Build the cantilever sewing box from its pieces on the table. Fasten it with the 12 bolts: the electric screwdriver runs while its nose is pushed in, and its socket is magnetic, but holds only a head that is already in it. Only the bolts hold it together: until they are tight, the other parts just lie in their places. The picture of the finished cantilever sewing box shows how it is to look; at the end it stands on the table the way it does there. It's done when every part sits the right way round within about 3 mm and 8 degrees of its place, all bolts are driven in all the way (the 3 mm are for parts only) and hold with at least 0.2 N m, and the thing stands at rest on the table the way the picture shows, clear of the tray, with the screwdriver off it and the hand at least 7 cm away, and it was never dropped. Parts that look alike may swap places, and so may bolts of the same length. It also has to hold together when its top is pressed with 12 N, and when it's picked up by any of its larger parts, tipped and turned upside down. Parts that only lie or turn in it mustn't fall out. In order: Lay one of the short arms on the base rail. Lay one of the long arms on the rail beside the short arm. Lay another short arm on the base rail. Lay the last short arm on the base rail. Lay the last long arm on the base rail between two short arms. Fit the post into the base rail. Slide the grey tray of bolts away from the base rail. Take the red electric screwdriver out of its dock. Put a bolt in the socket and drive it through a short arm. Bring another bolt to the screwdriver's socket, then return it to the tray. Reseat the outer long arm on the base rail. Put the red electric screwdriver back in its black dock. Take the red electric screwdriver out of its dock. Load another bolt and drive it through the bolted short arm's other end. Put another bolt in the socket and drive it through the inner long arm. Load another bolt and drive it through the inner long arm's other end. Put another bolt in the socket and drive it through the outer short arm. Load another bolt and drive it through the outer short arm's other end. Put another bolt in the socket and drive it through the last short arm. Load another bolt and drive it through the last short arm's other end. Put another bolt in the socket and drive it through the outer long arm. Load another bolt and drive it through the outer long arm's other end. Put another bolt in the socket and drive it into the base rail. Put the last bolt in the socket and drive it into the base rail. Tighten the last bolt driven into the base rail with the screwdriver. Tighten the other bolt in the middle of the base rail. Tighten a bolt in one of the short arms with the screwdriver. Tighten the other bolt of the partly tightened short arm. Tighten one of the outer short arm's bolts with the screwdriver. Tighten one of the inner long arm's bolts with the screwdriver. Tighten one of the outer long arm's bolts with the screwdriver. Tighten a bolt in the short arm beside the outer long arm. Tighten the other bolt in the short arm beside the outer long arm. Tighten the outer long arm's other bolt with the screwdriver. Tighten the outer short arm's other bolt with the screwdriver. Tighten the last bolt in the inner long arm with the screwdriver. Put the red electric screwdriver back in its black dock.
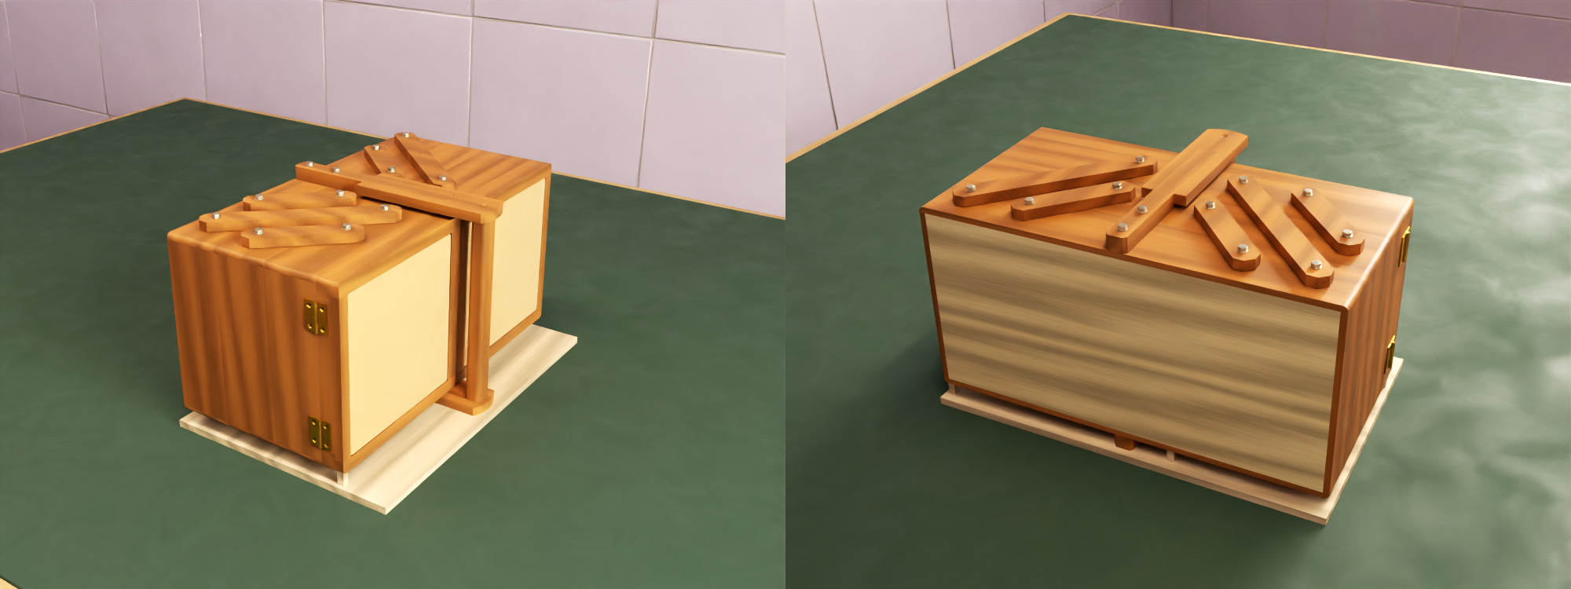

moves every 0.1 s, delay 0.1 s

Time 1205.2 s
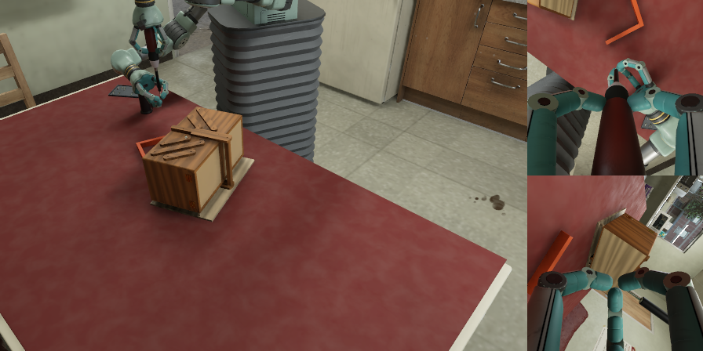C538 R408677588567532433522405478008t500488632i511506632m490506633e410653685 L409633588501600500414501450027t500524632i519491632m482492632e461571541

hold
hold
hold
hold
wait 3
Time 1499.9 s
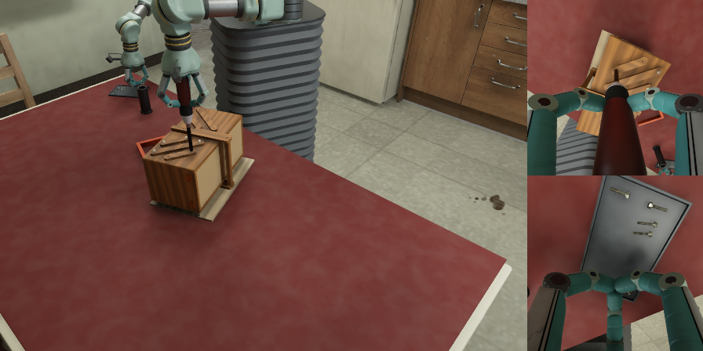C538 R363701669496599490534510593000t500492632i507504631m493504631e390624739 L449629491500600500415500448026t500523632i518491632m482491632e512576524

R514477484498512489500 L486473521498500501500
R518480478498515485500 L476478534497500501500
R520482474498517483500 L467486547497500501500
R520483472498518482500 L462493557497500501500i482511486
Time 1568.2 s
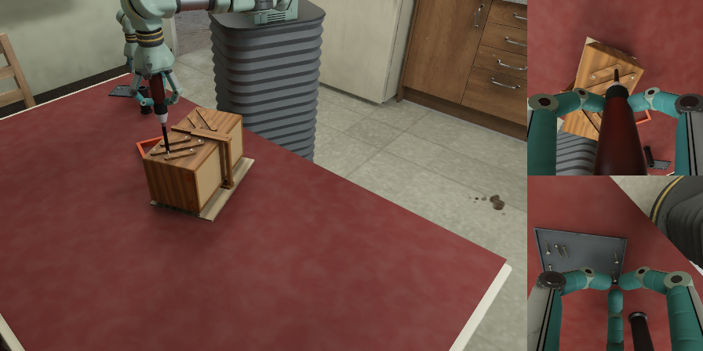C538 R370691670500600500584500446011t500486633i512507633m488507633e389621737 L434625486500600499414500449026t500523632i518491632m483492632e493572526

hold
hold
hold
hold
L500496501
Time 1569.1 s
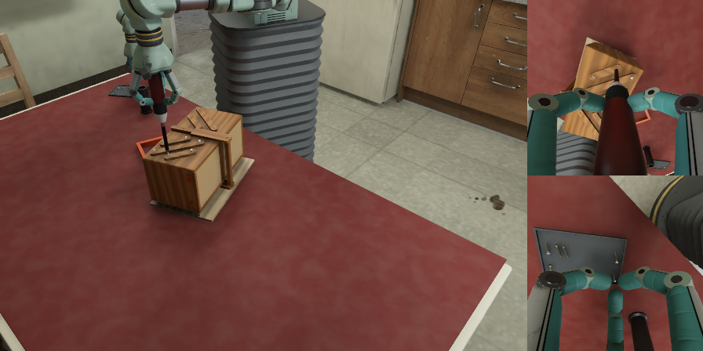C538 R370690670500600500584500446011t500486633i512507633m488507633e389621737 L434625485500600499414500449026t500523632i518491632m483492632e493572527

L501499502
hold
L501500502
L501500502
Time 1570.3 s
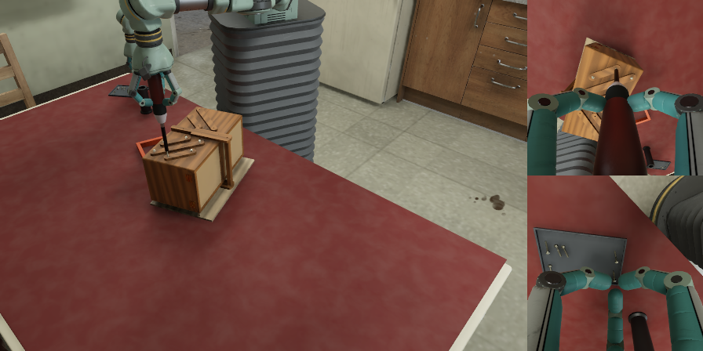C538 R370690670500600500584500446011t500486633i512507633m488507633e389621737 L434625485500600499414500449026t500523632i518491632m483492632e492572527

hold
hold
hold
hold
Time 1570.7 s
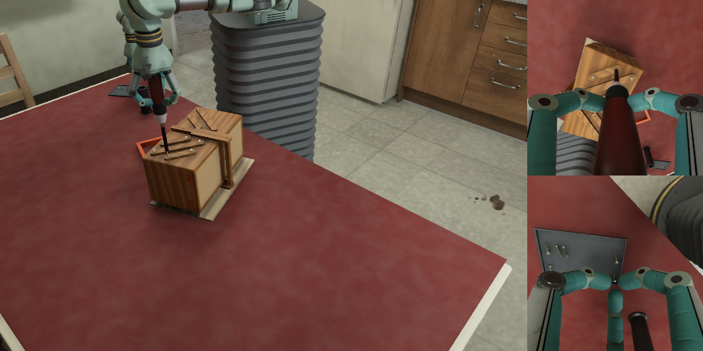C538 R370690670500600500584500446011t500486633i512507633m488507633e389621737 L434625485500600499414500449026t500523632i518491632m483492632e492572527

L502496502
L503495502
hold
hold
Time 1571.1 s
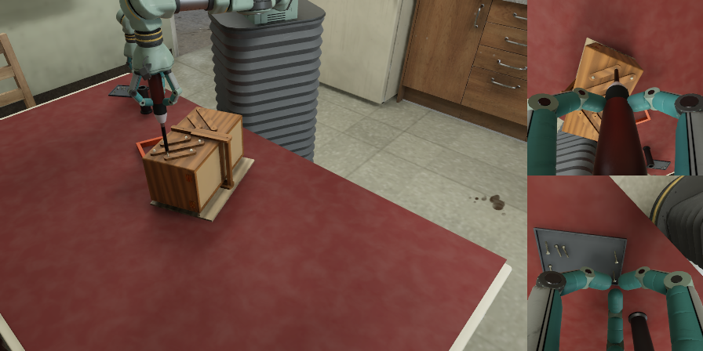C538 R370690670500600500584500446011t500486633i512507633m488507633e389621737 L434625485500600499414500449026t500523632i518491632m483492632e492572527

L501498503
L501499503
L501500503
L501500503
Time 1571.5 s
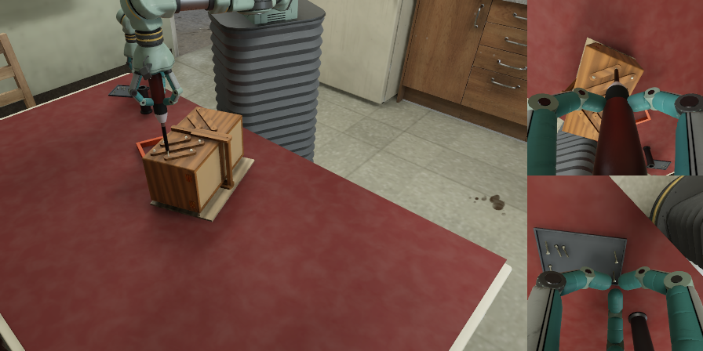C538 R370690670500600500584500446011t500486633i512507633m488507633e389621737 L434625485500600499414500449026t500523632i518491632m483492632e493572527

L501500503
L501500502
L501497502
hold
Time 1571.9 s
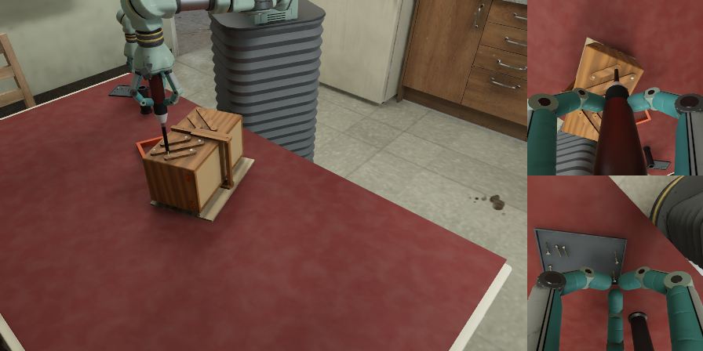C538 R370690670500600500584500446011t500486633i512507633m488507633e389621737 L434625486500600498414499449026t500523632i518491632m483492632e493572526

hold
hold
hold
hold
hold
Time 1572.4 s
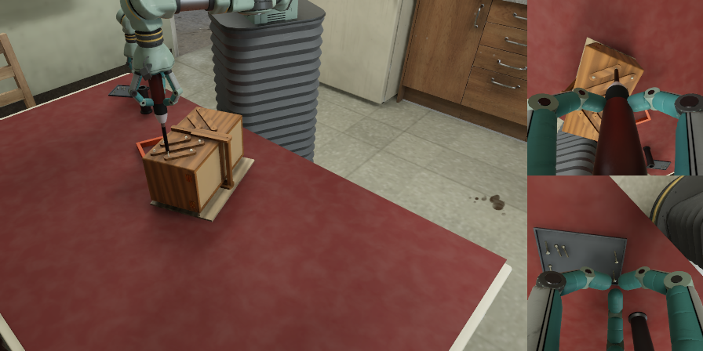C538 R370691670500600500584500446011t500486633i512507633m488507633e389621737 L434625486500600499414500449026t500523632i518491632m483492632e493572527

hold
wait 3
L501496503
L500495504
hold
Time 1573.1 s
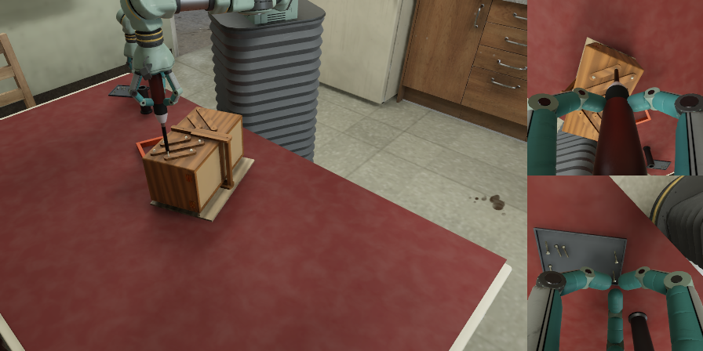C538 R370690670500600500584500446011t500486633i512507633m488507633e389621737 L434625486500600499414500449026t500523632i518491632m483492632e493572527

hold
L501498503
L501499502
L501500502
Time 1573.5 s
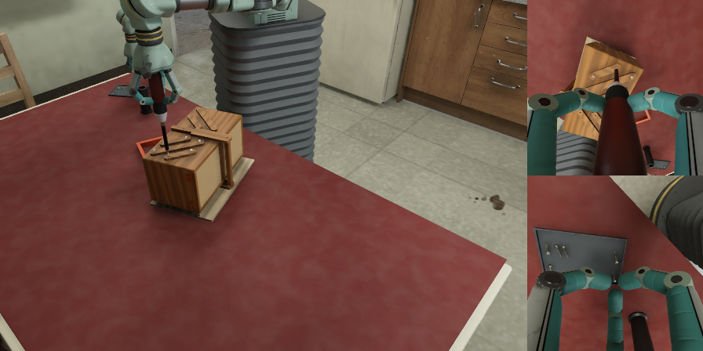C538 R370690670500600500584500446011t500486633i512507633m488507633e389621737 L434625486500600499414499449026t500523632i518491632m483492632e493572527

L501500502
hold
L501499503
L501499502
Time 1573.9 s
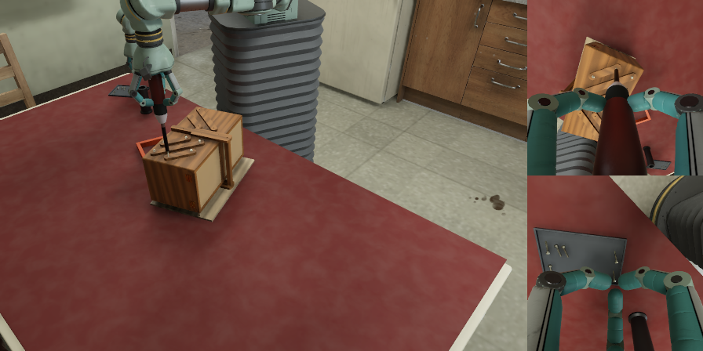C538 R370690670500600500584500446011t500486633i512507633m488507633e389621737 L434626486500600499414500449026t500523632i518491632m483492632e493572526

L501499502
L501499502
L501499502
L501500502
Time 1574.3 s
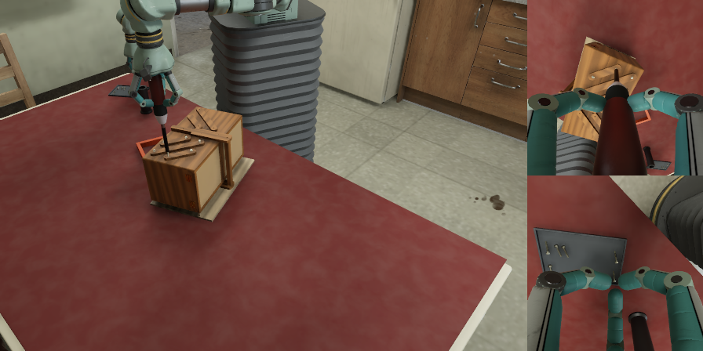C538 R370690670500600500584500446011t500486633i512507633m488507633e389621737 L434626486500600499414500449026t500523632i518491632m483492632e493573526

L501500502
L501500503
L501500503
L501500503
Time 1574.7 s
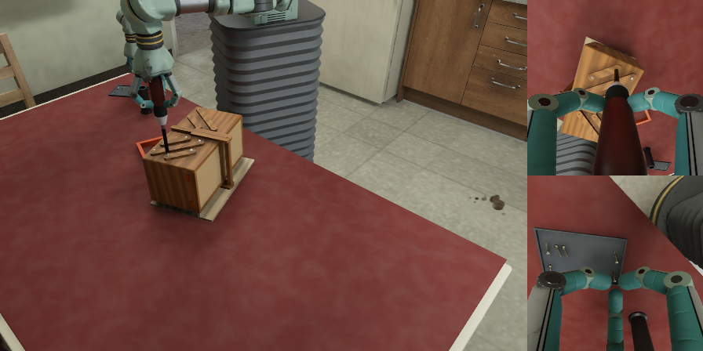C538 R370690670500600500584500446011t500486633i512507633m488507633e389621737 L434627486500600499414499449026t500523632i518491632m483492632e493573526

L501500502
L501500502
L502500502
hold
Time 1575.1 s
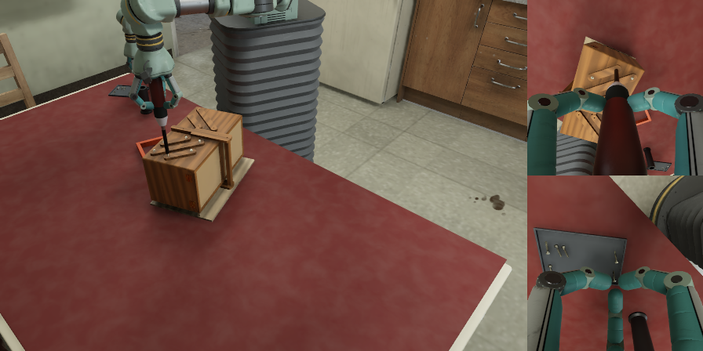C538 R370690670500600500584500446011t500486633i512507633m488507633e389621737 L434628486500600499414500449026t500523632i518491632m483492632e493574526

hold
L501498502
hold
hold
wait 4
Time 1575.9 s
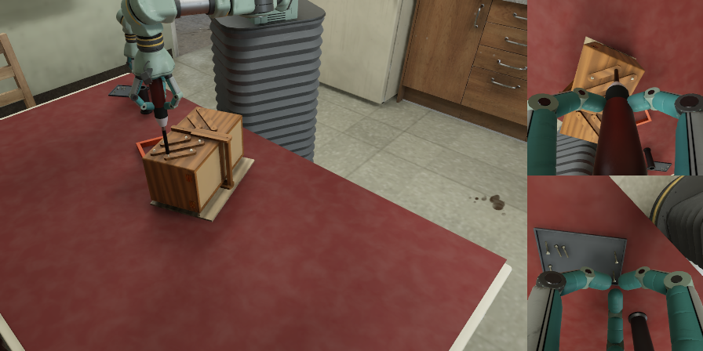C538 R370690670500600500584500446011t500486633i512507633m488507633e389621737 L434628486500600499414500449026t500523632i518491632m483492632e493574526

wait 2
L501498501
L500497499
L501497498
L501497498
L503497500
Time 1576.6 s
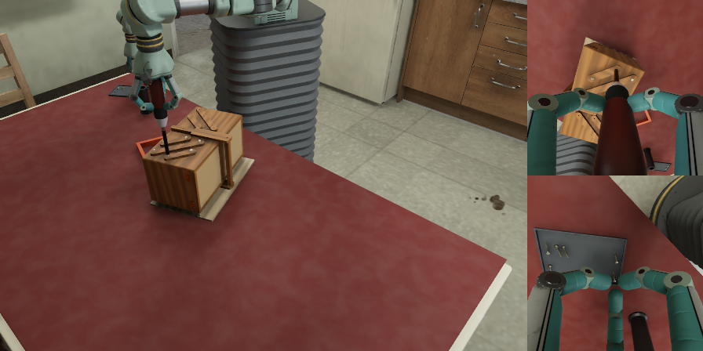C538 R370690670500600500584500446011t500486633i512507633m488507633e389621737 L434628485500600499414500449026t500523632i518491632m483492632e493574526

hold
L504497503
L503497504
L502497505
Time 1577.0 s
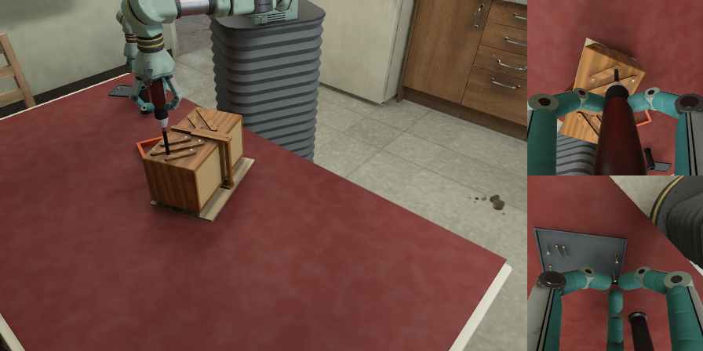C538 R370690670500600500584500446011t500486633i512507633m488507633e389621737 L434628485500600499414500449026t500523632i518491632m483492632e493574526

L500497505
L499497504
L499497502
L499497501
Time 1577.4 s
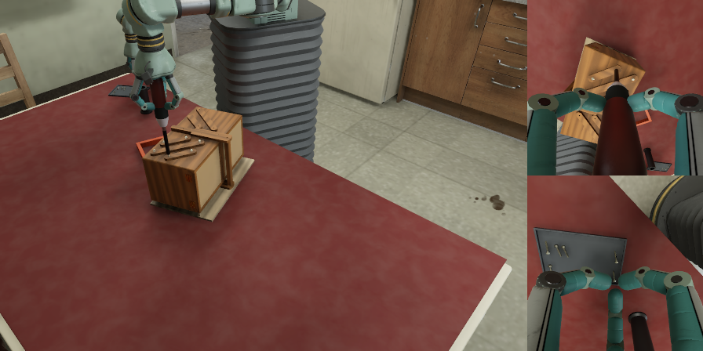C538 R370690670500600500584500446011t500486633i512507633m488507633e389621737 L434628486500600499414499449026t500523632i518491632m483492632e494574526

L500497500
L501497500
hold
L502497501
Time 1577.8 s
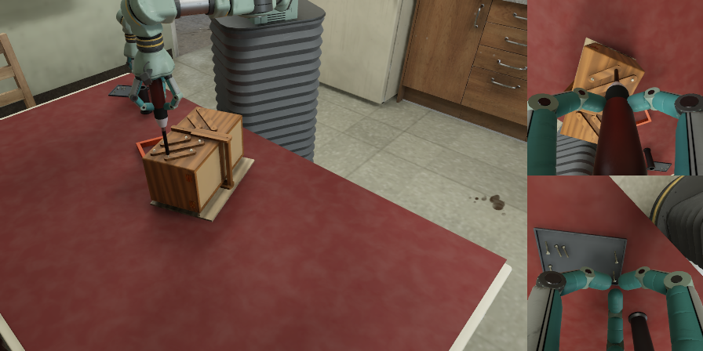C538 R370690670500600500584500446011t500486633i512507633m488507633e389621737 L434628485500600499414500449026t500523632i518491632m483492632e493574526

L503497503
hold
L502498504
L501498503
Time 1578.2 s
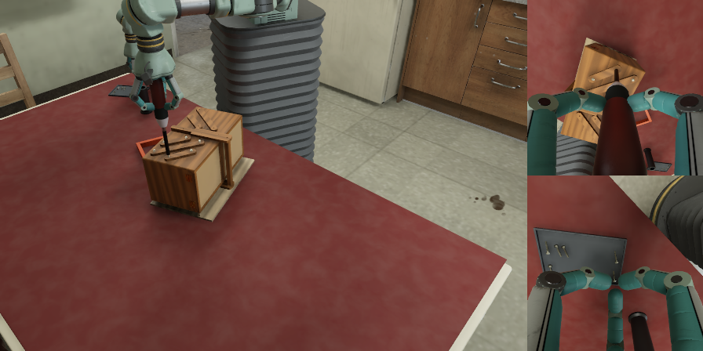C538 R370690670500600500584500446011t500486633i512507633m488507633e389621737 L434628485500600499414500449026t500523632i518491632m483492632e493574526

Lt500485490
hold
hold
hold
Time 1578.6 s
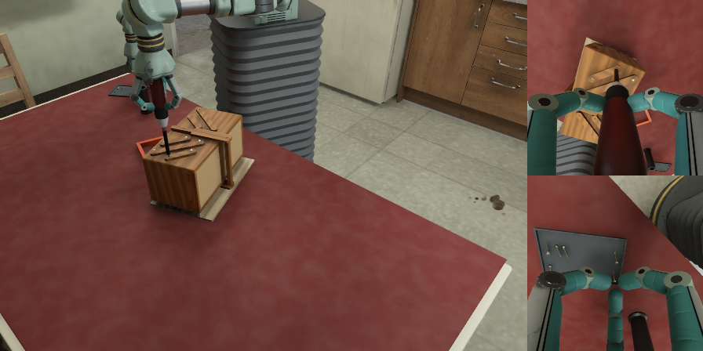C538 R370690670500600500584500446011t500486633i512507633m488507633e389621737 L434628486500600499414499449026t500523632i518491632m483492632e493574526

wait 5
Li482512486
hold
hold
L501498503
L501497504
L500497504
L499497503
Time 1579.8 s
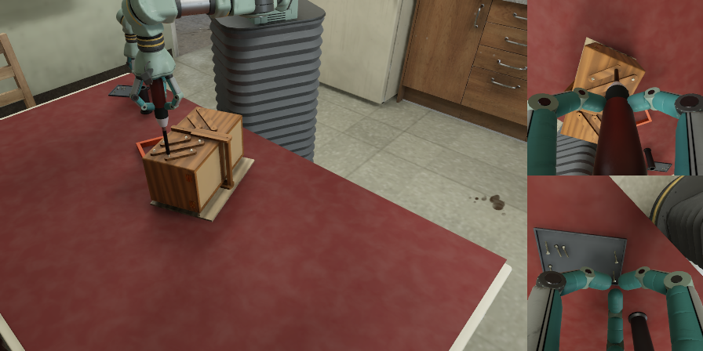C538 R370690670500600500584500446011t500486633i512507633m488507633e389621737 L434628486500600498414499449026t500523632i518491632m483492632e494574526

L499497501
L499497500
L500497500m518510486
L502497500
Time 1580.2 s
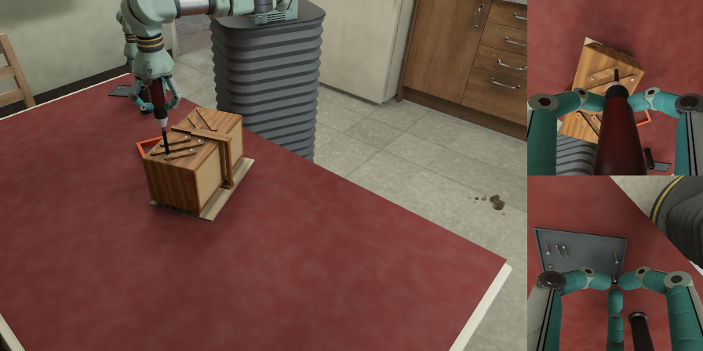C538 R370690670500600500584500446011t500486633i512507633m488507633e389621737 L434628486500600499414500449026t500523632i518491632m483492632e493574526

L503497501
L504497501
L503497502
L502497503
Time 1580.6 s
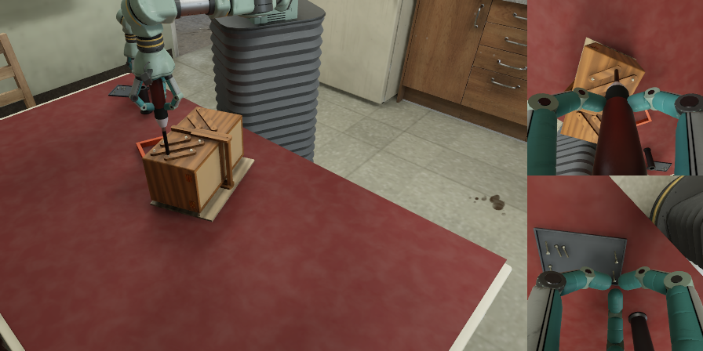C538 R370690670500600500584500446011t500486633i512507633m488507633e389621737 L434628485500600499414500449026t500523632i518491632m483491632e493574526

L501497504
L500497504
L499497503
L499497502
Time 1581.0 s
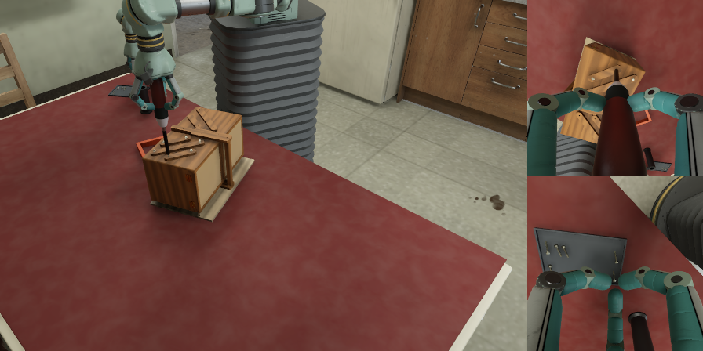C538 R370690670500600500584500446011t500486633i512507633m488507633e389621737 L434628486500600499414499449026t500523632i518491632m483491632e494574526

L499497501
L500498501
L501498501
L502498501
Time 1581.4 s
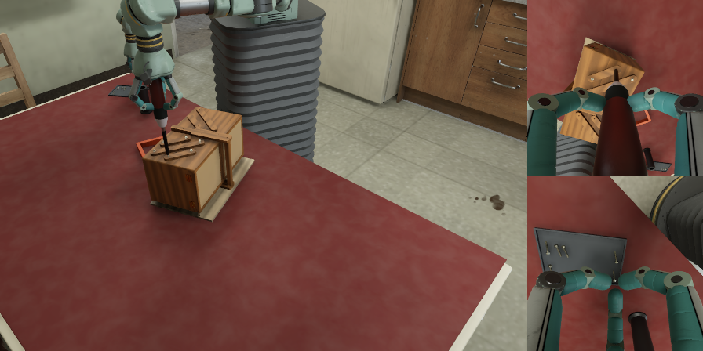C538 R370690670500600500584500446011t500486633i512507633m488507633e389621737 L434628485500600499414500449026t500523632i518491632m483491632e493574526

L502498502
L502499503
hold
hold
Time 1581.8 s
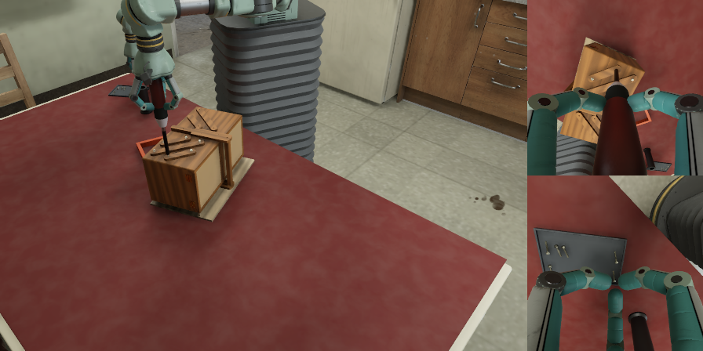C538 R370690670500600500584500446011t500486633i512507633m488507633e389621737 L434628485500600499414500449026t500523632i518491632m483491632e493574526

L501499502
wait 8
L501497502
L501495501
L501494501
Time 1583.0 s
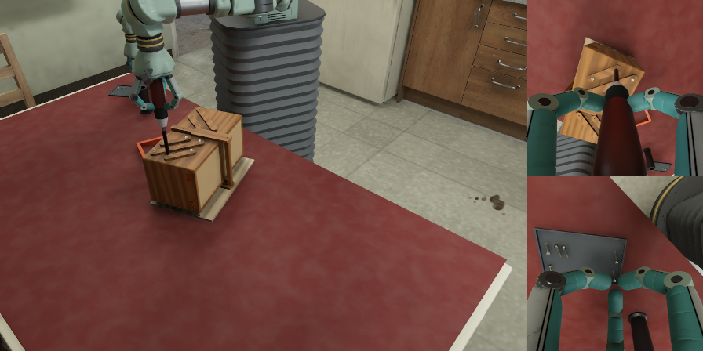C538 R370690670500600500584500446011t500486633i512507633m488507633e389621737 L434628486500600499414499449026t500523632i518491632m483491632e493574526

L500494500i482511485m517511486
L500495501
L500497501
L501498501
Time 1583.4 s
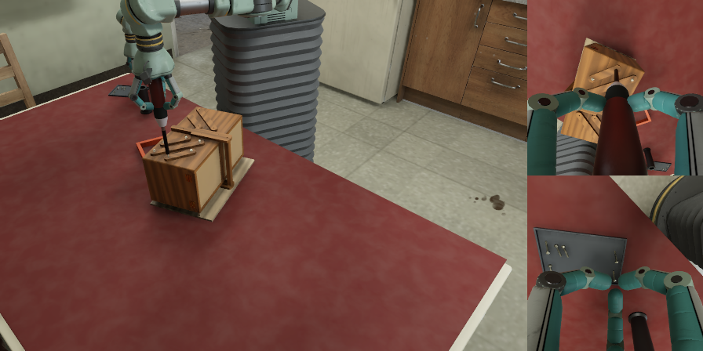C538 R370690670500600500584500446011t500486633i512507633m488507633e389621737 L434628485500600499414500449026t500523632i518491632m483491632e493573526

L501499501
hold
hold
hold
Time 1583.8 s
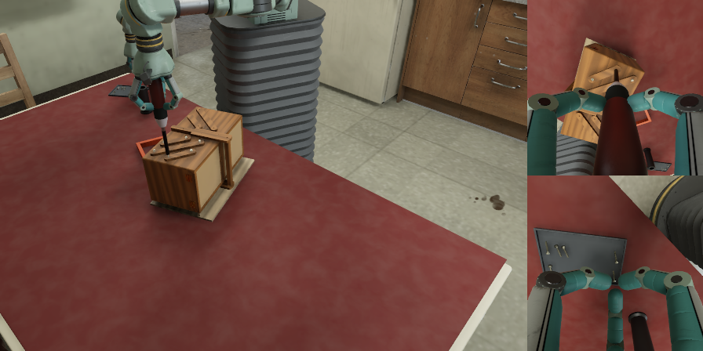C538 R370690670500600500584500446011t500486633i512507633m488507633e389621737 L434628485500600499414500449026t500523632i518491632m483491632e492574526

hold
hold
hold
hold
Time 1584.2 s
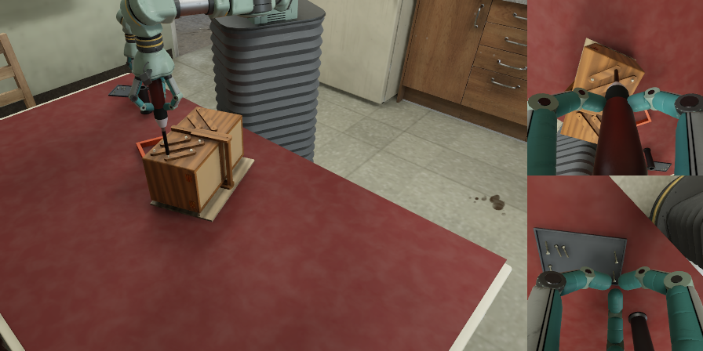C538 R370690670500600500584500446011t500486633i512507633m488507633e389621737 L434628485500600499414500449026t500523632i518491632m483492632e492574526

hold
hold
hold
hold
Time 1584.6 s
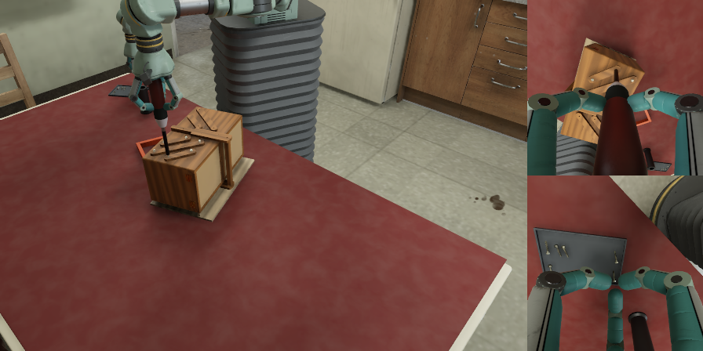C538 R370690670500600500584500446011t500486633i512507633m488507633e389621737 L434628485500600499414500449026t500523632i518491632m483492632e492574526

L503497503
L504497503
L504497504
L503497505
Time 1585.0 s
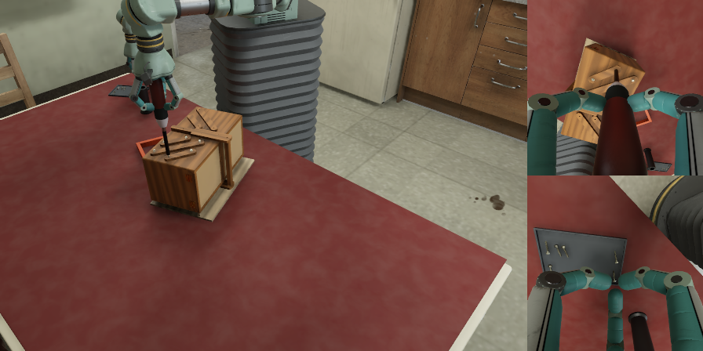C538 R370690670500600500584500446011t500486633i512507633m488507633e389621737 L434628485500600499414500449026t500523632i518491632m483492632e493574526

L501497506
L499497505
L498497504
L498498502
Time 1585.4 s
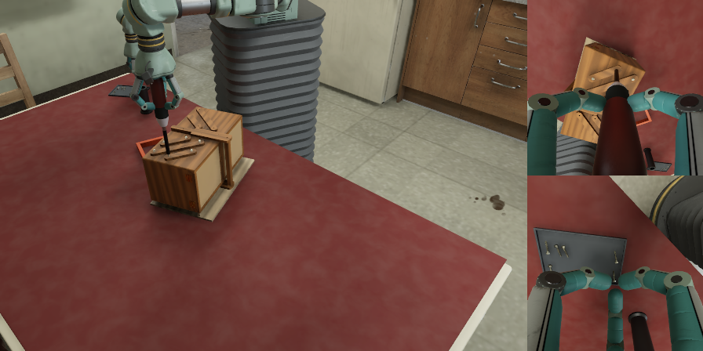C538 R370690670500600500584500446011t500486633i512507633m488507633e389621737 L434628486500600498414499449026t500523632i518491632m483492632e494574526

L499498501
L500498500
L502497500
hold
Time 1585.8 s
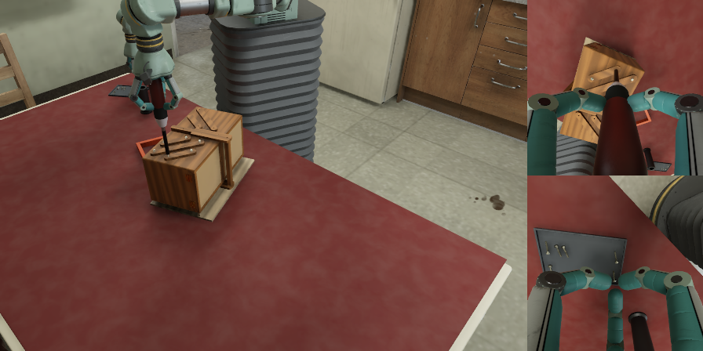C538 R370690670500600500584500446011t500486633i512507633m488507633e389621737 L434628485500600499414500449026t500523632i518491632m483492632e493574526

L503497502
L503497503
L503497504
L502497504
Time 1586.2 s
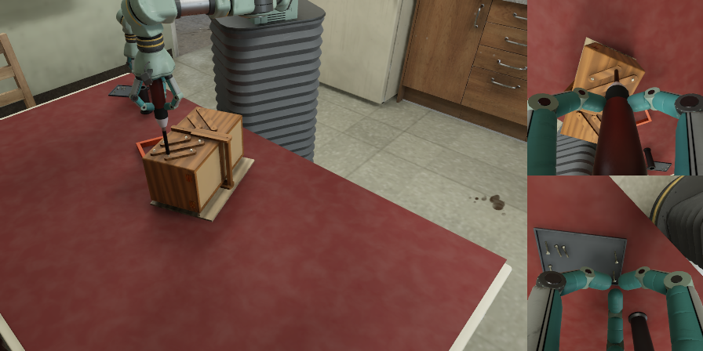C538 R370690670500600500584500446011t500486633i512507633m488507633e389621737 L434628485500600499414500449026t500523632i518491632m483492632e493574526

L501497504
L500497503
L499497502
hold
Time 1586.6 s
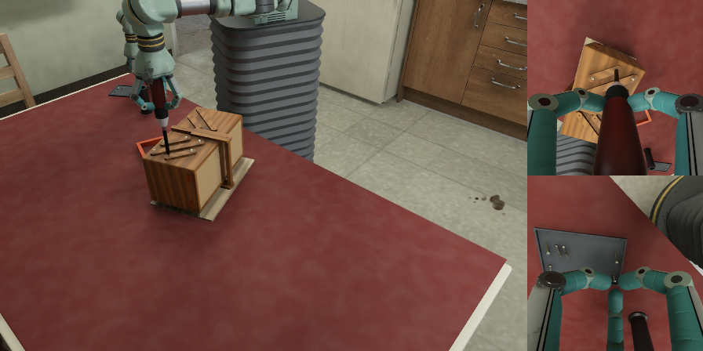C538 R370690670500600500584500446011t500486633i512507633m488507633e389621737 L434628486500600499414499449026t500523632i518491632m483492632e494574526

L500498501
hold
L502498502
hold
hold
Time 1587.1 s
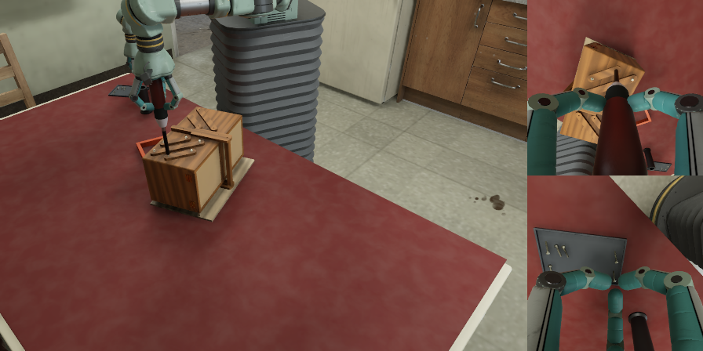C538 R370690670500600500584500446011t500486633i512507633m488507633e389621737 L434628486500600499414500449026t500523632i518491632m483492632e493574526

Lm517510487
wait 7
L500498502
hold
L499498502
L499498501
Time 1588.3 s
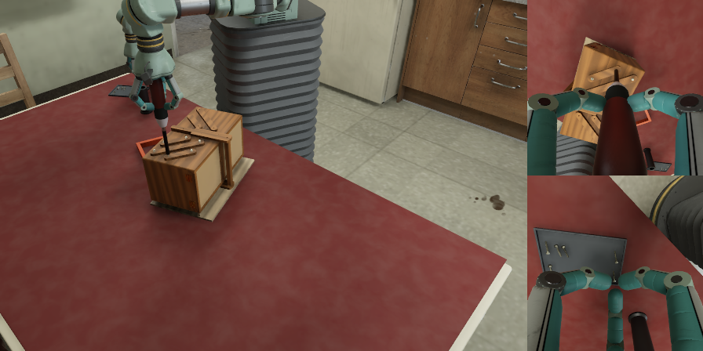C538 R370690670500600500584500446011t500486633i512507633m488507633e389621737 L434628486500600499414499449026t500523632i518491632m483492632e493574526

L500498500
L501498500i481511485
L503498500
L503498501
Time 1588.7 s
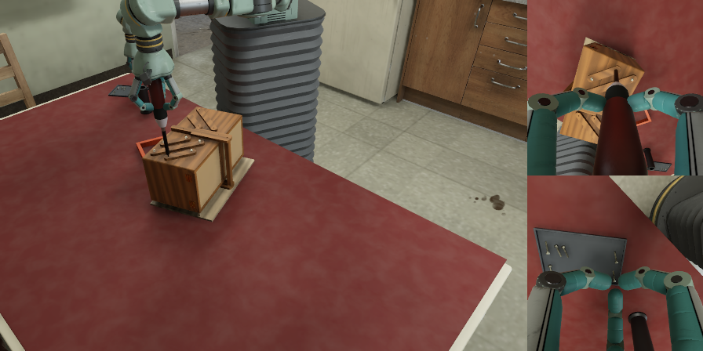C538 R370690670500600500584500446011t500486633i512507633m488507633e389621737 L434628485500600499414500449026t500523632i518491632m483491632e492574526

L504498502
L503498503
L502498504
L501498504
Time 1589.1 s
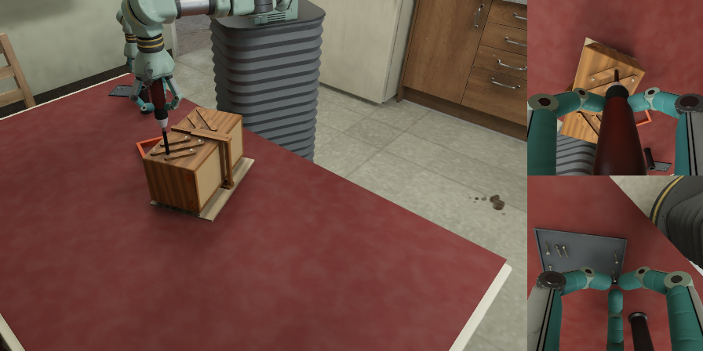C538 R370690670500600500584500446011t500486633i512507633m488507633e389621737 L434628485500600499414500449026t500523632i518491632m483492632e493574526

L500498504
L499498503
L499498502
L500498501
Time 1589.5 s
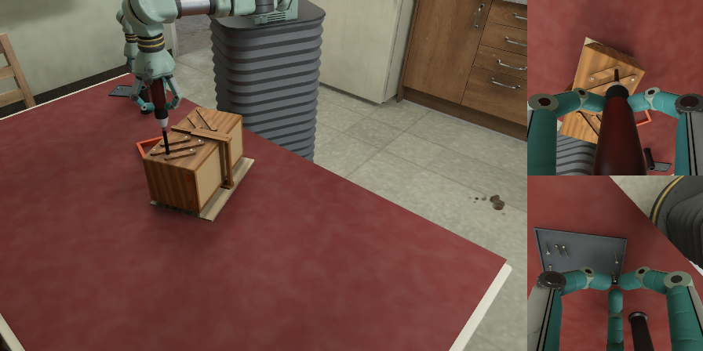C538 R370690670500600500584500446011t500486633i512507633m488507633e389621737 L434628486500600498414499449026t500523632i518491632m483492632e494574526

L501498500
hold
L502498501
L502498502
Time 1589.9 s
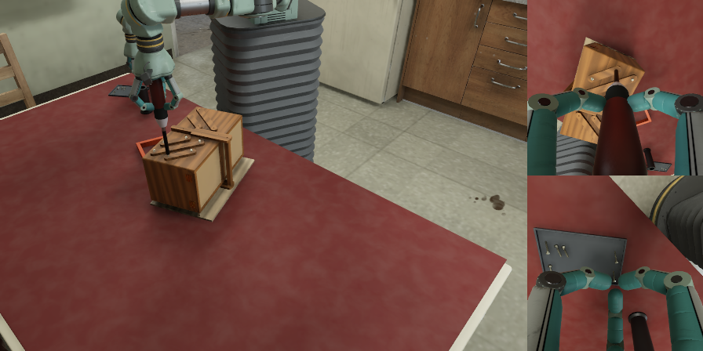C538 R370690670500600500584500446011t500486633i512507633m488507633e389621737 L434628485500600499414500449026t500523632i518491632m483492632e493574526

hold
L501499503
hold
hold
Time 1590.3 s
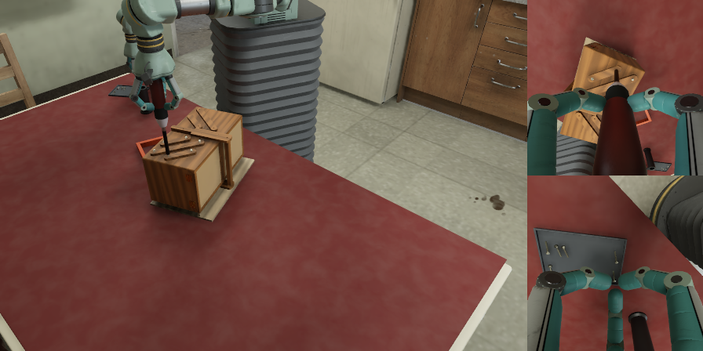C538 R370690670500600500584500446011t500486633i512507633m488507633e389621737 L434628486500600499414499449026t500523632i518491632m483492632e493574526

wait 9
L500498502
hold
hold
hold
hold
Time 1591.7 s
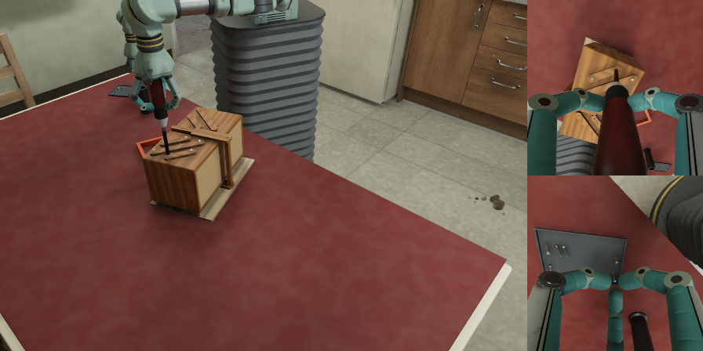C538 R370690670500600500584500446011t500486633i512507633m488507633e389621737 L434628486500600499414500449026t500523632i518491632m483492632e493574526

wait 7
L500497501
L500497500
L501497499
L502497500
L504497501
